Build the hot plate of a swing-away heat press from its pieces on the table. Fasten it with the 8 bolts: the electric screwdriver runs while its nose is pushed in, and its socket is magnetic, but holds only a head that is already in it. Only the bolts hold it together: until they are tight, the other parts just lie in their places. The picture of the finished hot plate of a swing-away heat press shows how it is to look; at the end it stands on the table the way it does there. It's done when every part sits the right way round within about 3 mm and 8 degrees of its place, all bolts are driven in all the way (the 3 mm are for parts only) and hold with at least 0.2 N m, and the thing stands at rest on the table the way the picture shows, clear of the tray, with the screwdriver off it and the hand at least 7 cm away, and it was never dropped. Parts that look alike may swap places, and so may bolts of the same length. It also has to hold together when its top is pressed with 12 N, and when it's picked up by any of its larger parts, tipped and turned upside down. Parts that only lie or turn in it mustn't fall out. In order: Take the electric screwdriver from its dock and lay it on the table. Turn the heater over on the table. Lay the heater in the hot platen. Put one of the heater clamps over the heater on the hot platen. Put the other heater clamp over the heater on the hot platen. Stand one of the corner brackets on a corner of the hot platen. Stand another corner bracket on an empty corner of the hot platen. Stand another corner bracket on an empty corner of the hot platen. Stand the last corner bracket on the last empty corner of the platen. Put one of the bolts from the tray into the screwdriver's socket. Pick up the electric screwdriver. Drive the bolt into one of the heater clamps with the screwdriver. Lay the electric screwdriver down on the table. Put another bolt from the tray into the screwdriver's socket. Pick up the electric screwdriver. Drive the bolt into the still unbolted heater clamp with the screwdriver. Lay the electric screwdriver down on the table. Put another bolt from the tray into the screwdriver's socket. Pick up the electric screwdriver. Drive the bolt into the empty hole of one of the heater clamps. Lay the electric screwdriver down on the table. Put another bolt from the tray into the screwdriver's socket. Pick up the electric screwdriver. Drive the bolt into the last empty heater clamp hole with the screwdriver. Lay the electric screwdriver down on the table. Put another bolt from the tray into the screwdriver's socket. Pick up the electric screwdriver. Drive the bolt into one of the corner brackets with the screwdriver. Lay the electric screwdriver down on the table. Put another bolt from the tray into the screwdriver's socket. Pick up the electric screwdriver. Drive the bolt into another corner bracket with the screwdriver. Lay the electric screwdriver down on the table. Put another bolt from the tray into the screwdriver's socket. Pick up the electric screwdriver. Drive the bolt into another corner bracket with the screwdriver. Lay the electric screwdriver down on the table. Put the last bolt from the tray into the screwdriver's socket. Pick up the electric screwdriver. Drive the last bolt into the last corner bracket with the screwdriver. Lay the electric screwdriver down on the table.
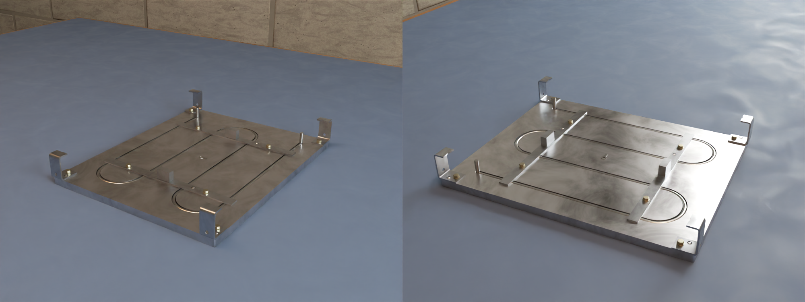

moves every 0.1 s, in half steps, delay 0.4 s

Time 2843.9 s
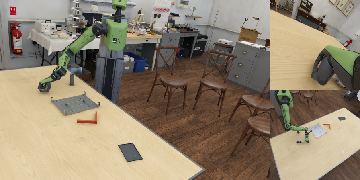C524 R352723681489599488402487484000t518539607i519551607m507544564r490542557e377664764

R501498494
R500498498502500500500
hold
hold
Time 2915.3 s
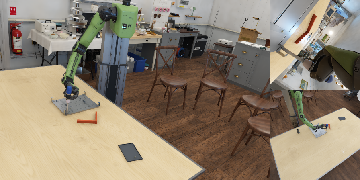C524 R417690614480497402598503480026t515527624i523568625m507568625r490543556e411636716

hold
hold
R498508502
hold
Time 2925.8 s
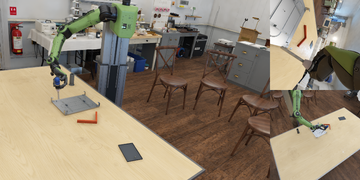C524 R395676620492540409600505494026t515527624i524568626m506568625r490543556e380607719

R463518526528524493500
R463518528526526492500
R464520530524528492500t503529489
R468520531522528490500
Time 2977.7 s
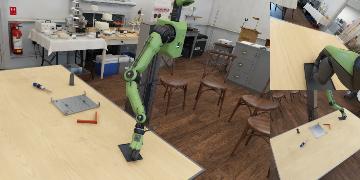C524 R535725521497600495478494403000t517538606i519555608m506544574r490540566e518636603

Rm500500497r500500497
Rt501502499i501497499m500500497r500500497
Rm500500497r500500497
Rm500500497r500500497
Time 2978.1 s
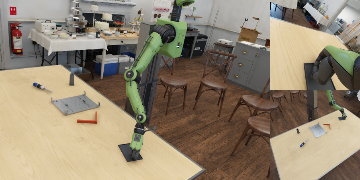C524 R535725521497600495478494403000t517538606i519553608m506544574r490540566e518636603

Rm500500497r500500497
Ri500497498m500500497r500501498
hold
Rr500501499
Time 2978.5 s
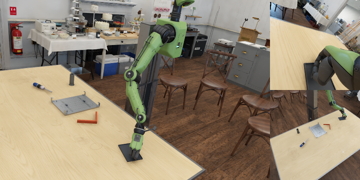C524 R535725521497600495478494403000t518538606i520552608m506544570r490540562e518636603

hold
R500500500
R498498500
R493498503
R491500507t500503499
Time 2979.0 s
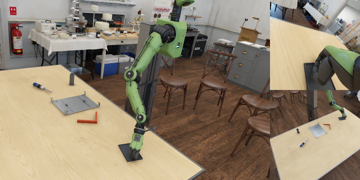C524 R535725521497600495478494403000t518538606i519552608m507544567r490542559e518636603

R488500510
R488500510
R488498510
R488498510500498500500
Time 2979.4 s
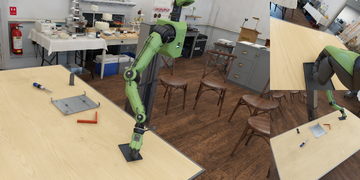C524 R535725522497600495478494403000t518538606i519551607m507544566r490542559e517636603

R488500510
R488500508
hold
hold
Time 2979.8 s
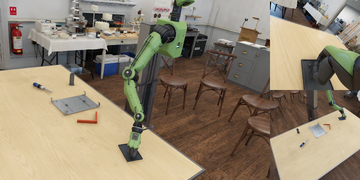C524 R532724524497600495478494403000t518539606i519551607m507544566r490542559e514635604

hold
hold
hold
hold
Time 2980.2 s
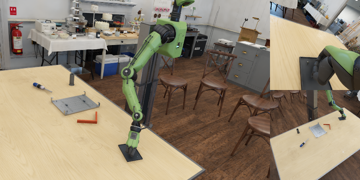C524 R530724525497600495479494402000t518539606i519551607m507544566r490542559e512634605

Rt500500499i500501500m500500502r500500501
Rt500497500i499506500r500499505
Rt500495501i499509501m500500507r500498507
Rr500499505
Rm500500505
Rr500500501
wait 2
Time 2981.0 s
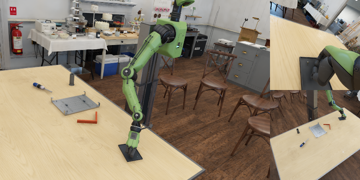C524 R530724525497600495479494402000t518536606i519558607m507543571r490540565e512634605

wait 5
R500498500
R498490502
R496482501498500502500
R489472502
R483468503496500501500
R475466504
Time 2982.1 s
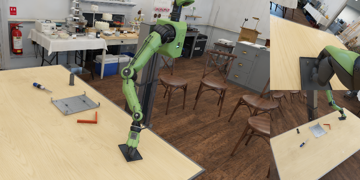C524 R530724525497600495479494402003t518534607i518560608m507543574r490540566e512634605

R473472503496500499500
R477480504
R483488503
R491494503
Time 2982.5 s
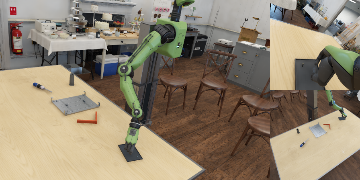C524 R528718525496600493479492403003t518534607i518560608m507543574r490540566e506630605

hold
hold
hold
hold
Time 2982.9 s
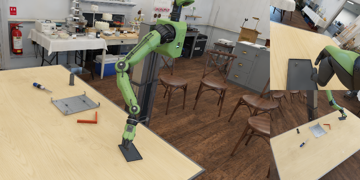C524 R523714526496600491479490403003t518534607i518560608m507543574r490540566e501624605

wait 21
Rt500500499i500499501
Rt500504495i499496507
Rt501508486i499492514
Rt502508482i498494515
Rt503506482i500491507
Rt502503487i500494501
Ri501495499
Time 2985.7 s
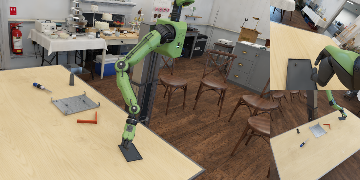C524 R523714526496600491479490403002t518535605i518559611m507543574r490540566e500624605

Ri501496499
hold
Ri500499500
hold
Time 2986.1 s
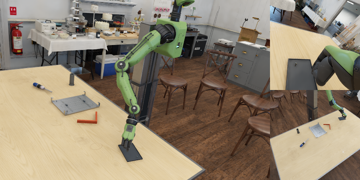C524 R523714526496600491479490403000t521544584i517550625m507543574r490540566e500624605

hold
hold
hold
hold
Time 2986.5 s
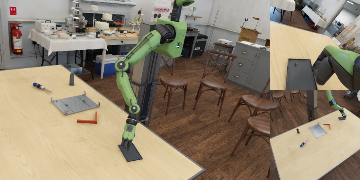C524 R523714526496600491479490403000t521544581i518547624m507543574r490540566e500624605

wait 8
R502494498500494502500
R509484493497484504500
R514474488497474504500
R518472487495470503500
R522474488496468501500
R530482489496466499500
R532494491494470497500
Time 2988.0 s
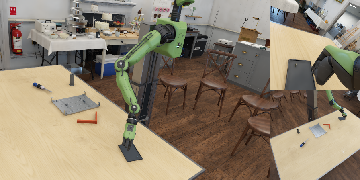C524 R524712525495599490487489401000t521544581i517548624m507543574r490540566e499623604

R529512497497478493500
R524518502497486493500
R514512502499494496500
hold
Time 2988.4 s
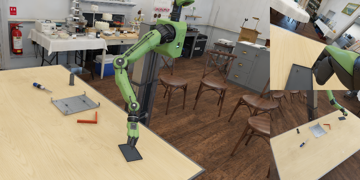C524 R529708522497599486510486401000t521544581i517548624m507543574r490540566e497618602

hold
hold
hold
hold
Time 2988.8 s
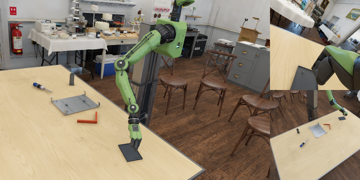C524 R533710522502599484518484403000t521544581i517548624m507543574r490540566e499621603

R500500500
hold
R500500500
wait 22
R502502500
R508508501
R513514504
R521522506
R525528508
R523530506
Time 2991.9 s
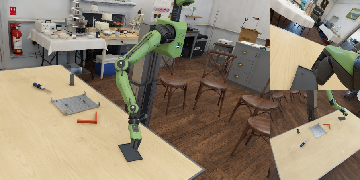C524 R533711522502599484518484403000t521544581i517548624m507543574r490540566e499622603

R519526505500500500500
R513522504
R510518502
R506516501500500500500
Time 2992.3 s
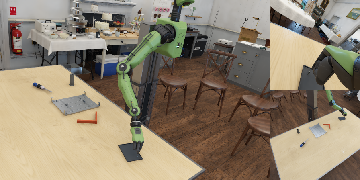C524 R538716523502599485518484403000t521544581i517548624m507543574r490540566e503627605

R502512500
R496506501
R494502499
R492500499
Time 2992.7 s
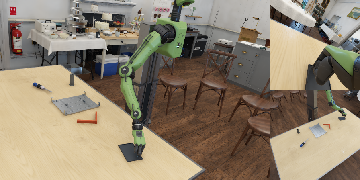C524 R540720524502599485518485403000t521544581i517548624m507543574r490540566e508631606

R494498499
R492500497i500501500
R491500494
R489500496i500501500
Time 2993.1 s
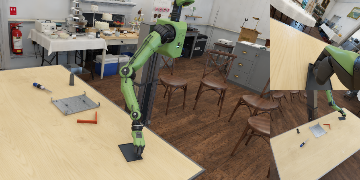C524 R540721523502599485518485403000t521544581i517547624m507543574r490540566e509632606

R489498496
R488498498500500500500i500502501
R488498498
R488500500
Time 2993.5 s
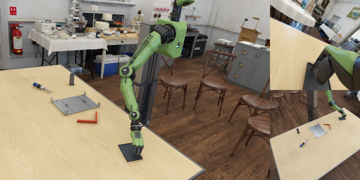C524 R538721523502599485518484403000t521544581i518546624m507543574r490540566e509632606

R489500502
R491500505
R493500507
R492500509
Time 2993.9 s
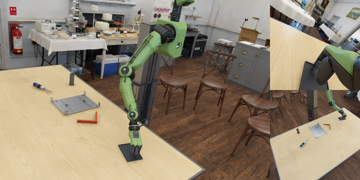C524 R535721522502599484518484403000t521544581i518547624m507543574r490540566e508631605

R495498507
R497494504500500500500
R500488500
R498480498
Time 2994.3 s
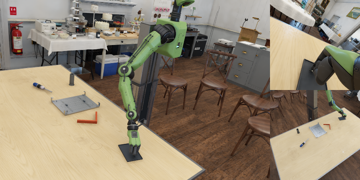C524 R533721523502599485518485403000t521544581i518548625m507543574r490540566e507631606

R493474495
R483466495
R476462496
R476466496
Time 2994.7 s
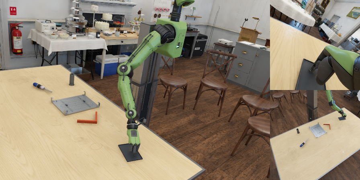C524 R533720524502599485518485403000t521544581i518548625m507543574r490540566e505629606

R482474497
R492486499
R498494500
hold
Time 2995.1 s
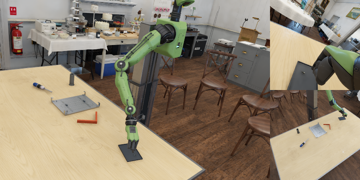C524 R529713523502599485518485403000t521544581i518548625m507543574r490540566e500623604

hold
hold
hold
hold
hold
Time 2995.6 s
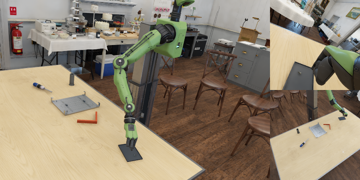C524 R527710522502599485518485403000t521544581i518548625m507543574r490540566e497619603

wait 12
Rt500500504i499505502
Rt499496522i497521504
Rt496476540i497541503
Rt495452537i498547499
Rt496449519i500538495
Rt499470504
Rt499487498
Rt499495499
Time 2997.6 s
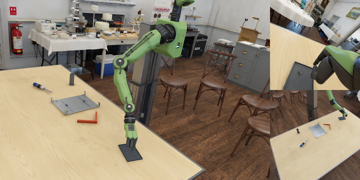C524 R527710522502599485518485403013t518532613i515577629m507543574r490540566e497619603

hold
hold
hold
hold
R500500500500500500500t500502501i500498501
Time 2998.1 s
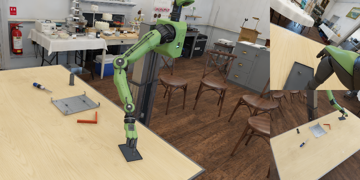C524 R527710522502599485518485403072t515488623i515606624m507543574r490540566e497619603

R499506504502508500500t500510501i500489502
R496512510504518501500t500512501
R496516511506526501500t500513501i500488499
R498514512506526501500i500489492
R498514514506526501500i500488487
R496512513504526501500t500500497i501489484
R496508510504518501500t500504493i501490490
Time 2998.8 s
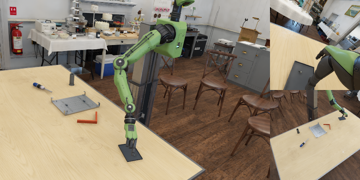C524 R527712523501599487512486402060t515495624i515596626m507543574r490540566e497620603

Rt501510485i502490495
Rt501511484i501491499
R502500500t501510488i501488500
R502500500500500500500t501510495i501490500
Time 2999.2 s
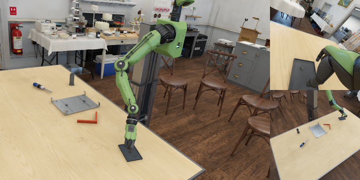C524 R526714526499600490493490401043t515504625i516580612m507543574r490540566e499623605

Rt501510498i501495500
Rt501510500i500497500
Rt501508500
Rt500507500i500499500
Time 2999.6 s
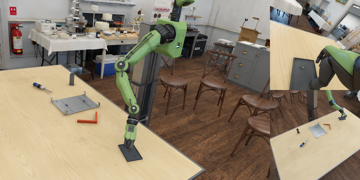C524 R526715527498600491490491401024t516517608i517567608m507543574r490540566e500624605

Rt500501498i501494497m500500499r500500499
Rt501507496i503488494m500500497r500500497
Rt502514492i504483490
Rt502515493i502488493m500500497r500500497
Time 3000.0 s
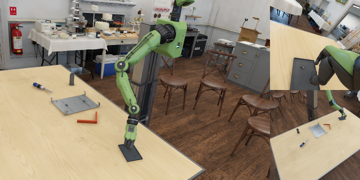C524 R526715527498600491490491401009t517529607i518561608m507543574r490540566e500624605

Rt499497502i498511505m500500502r500500502
Ri498510505r500500503
Rt499495503
Rt500497502
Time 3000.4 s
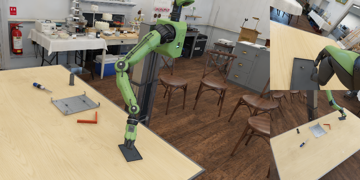C524 R526715527498600491490491401000t518537603i520550602m507543572r490540564e500624605

hold
hold
hold
hold
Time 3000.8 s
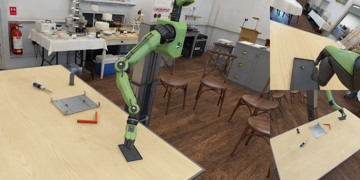C524 R526715527498600491490491401002t517535605i518559608m507543574r490540566e500624605

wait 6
R502504500
R506512501
R512520500502502500500
R516526501
R520524499502502500500
R518520501502500500500
R514516500
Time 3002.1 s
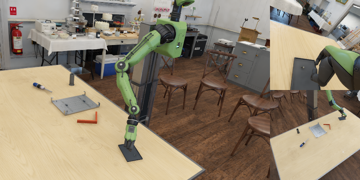C524 R527716527498600491490491401003t518534606i518560608m507543574r490540566e501625606

R512512502
R508506501500500500500
hold
hold
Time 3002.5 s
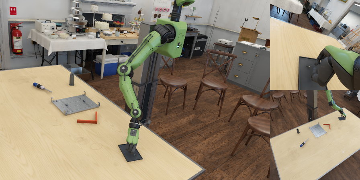C524 R530721527498600493489492401003t518534606i518560608m507543574r490540566e506630606

R500500500
hold
hold
hold
